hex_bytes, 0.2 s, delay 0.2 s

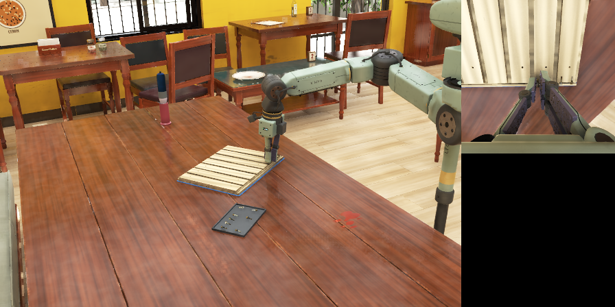R 99 652 1494, -7 99 9, 52 -4 85, 6. Base. Camera 690, -2 39 92, 100 5 0

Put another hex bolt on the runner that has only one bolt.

80B800816800800800FF3800800800
